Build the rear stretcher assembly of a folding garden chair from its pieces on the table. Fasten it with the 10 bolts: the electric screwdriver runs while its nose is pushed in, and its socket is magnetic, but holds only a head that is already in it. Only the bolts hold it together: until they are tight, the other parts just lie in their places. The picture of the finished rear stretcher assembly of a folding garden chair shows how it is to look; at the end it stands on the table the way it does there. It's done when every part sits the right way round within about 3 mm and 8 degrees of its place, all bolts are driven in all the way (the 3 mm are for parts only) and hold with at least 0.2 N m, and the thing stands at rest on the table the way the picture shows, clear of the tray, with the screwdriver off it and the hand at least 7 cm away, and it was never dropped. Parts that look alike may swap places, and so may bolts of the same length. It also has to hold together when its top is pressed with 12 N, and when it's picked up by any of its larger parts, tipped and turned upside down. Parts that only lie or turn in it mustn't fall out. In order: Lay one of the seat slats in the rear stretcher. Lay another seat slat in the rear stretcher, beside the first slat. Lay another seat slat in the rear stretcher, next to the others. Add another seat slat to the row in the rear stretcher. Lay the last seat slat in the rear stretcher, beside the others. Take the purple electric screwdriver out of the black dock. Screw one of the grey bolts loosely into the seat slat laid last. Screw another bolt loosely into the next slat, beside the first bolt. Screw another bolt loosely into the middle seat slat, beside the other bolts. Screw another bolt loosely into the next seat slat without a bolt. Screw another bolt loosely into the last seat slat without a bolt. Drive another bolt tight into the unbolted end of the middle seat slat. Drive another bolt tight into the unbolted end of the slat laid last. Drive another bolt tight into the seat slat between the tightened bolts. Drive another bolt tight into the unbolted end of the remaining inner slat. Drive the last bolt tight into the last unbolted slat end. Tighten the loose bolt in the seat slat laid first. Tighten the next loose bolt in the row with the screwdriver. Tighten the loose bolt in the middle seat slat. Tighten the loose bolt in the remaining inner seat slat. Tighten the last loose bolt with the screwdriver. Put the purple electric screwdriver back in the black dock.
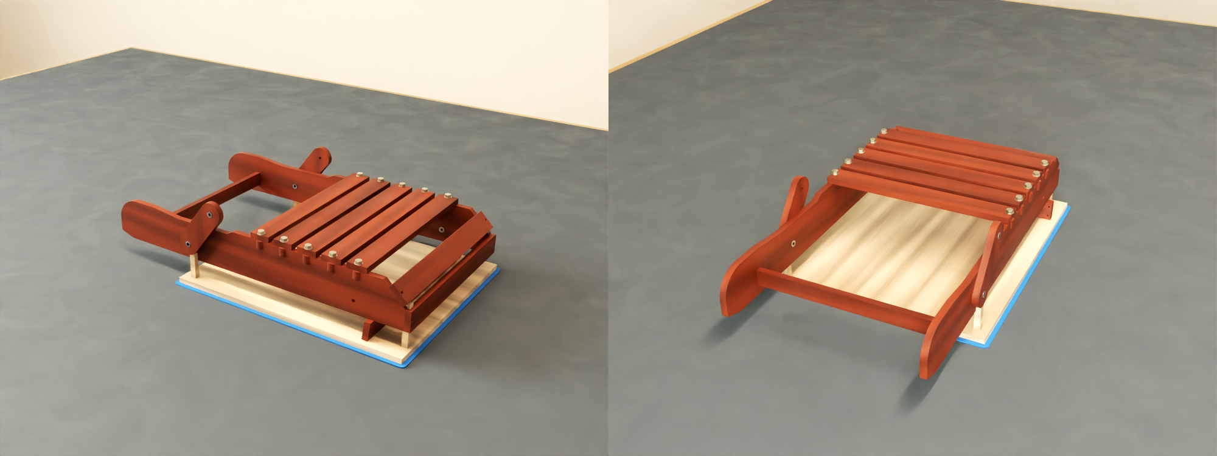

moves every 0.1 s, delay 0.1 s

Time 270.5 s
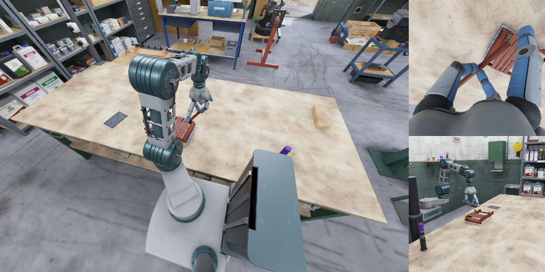C553 R491637395500600500421500561001t500491659i607500651m500510658r393500651e466550331 E425554

R448499508500488500500
R449500509500489500500
R451500509500490499500
R455501508499491498500
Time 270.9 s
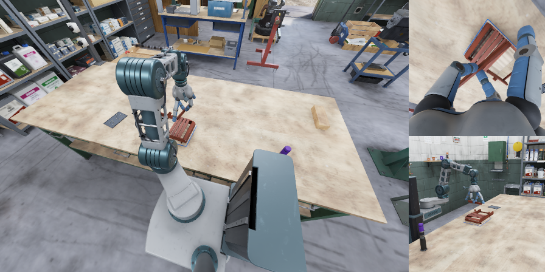C553 R469637399500600500411500546001t500491659i607500651m500510658r393500651e459550331 E425554

R458502507498492496500
R463504506498494495500
R469508506498497493500
R476513505497500492500
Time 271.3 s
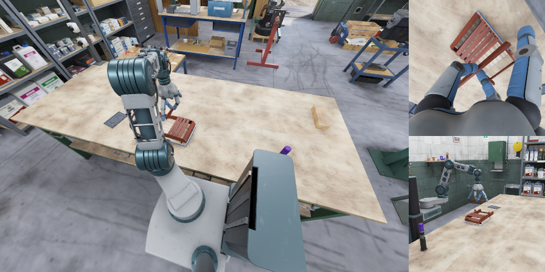C553 R451638403506600497407506535001t500491659i607500651m500510658r393500651e450553335 E425554

R481518503497500491500
R487524502497500490500
R492530500497500490500
R496535500497500490500
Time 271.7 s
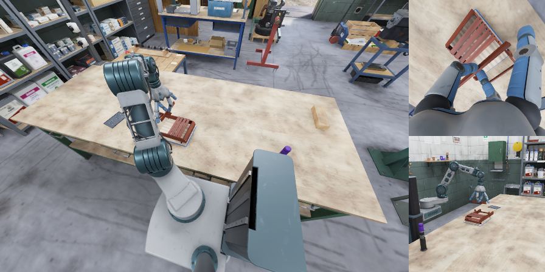C553 R443646404519598493408520534001t500491659i607500651m500510658r393500651e442558343 E425554

R499538501498500491500
R500536500498500492500
R499532500498499492500
R499527501498499494500
